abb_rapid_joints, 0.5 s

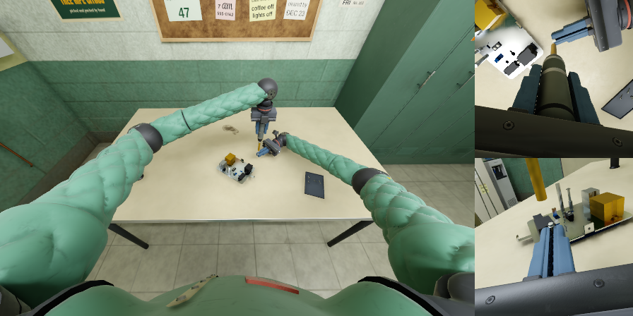R joints 52 32 -69 62 147 -96 73, 778 -136 65, -57 82 -5, 82 57 1, 2. L joints 70 13 -72 91 70 -103 72, 772 -128 238, 0 0 -100, 0 -100 0, 30. Torso joints 736. Base. Head -1 47. Camera 146 -4 733, 67 -1 -74, -1 -100 0
T_ROB_R: MoveAbsJ [51.5,32.0,-69.3,62.1,146.8,-95.6,72.9], vmax, fine, tool0;
T_ROB_R: g_MoveTo 2.4;
T_ROB_L: MoveAbsJ [70.2,13.1,-71.9,90.9,69.9,-102.6,72.5], vmax, fine, tool0;
T_ROB_L: g_MoveTo 29.7;
Set_torso [735.9];
Set_base [0.0,0.0,0.0];
Set_head [-0.6,47.3];

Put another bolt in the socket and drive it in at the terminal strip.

T_ROB_R: g_MoveTo 5.4;
T_ROB_L: MoveAbsJ [69.7,13.0,-72.2,90.4,69.4,-102.0,72.2], vmax, fine, tool0;
T_ROB_L: g_MoveTo 0.2;
